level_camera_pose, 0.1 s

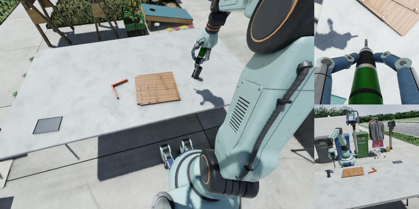R 242 405 512, 0 100 1, -23 -1 97, 28, tips 0 -23 146, 19 10 146, -18 11 146. Base. Head -14 62. Camera 650, 0 88 47, 100 0 0
R561601378500600501477499597028t500500500i500500500m500500500 B500500500 E500500

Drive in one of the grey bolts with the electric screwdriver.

R553606369499600500477500597013t501527485i466482475m533480475 E499499
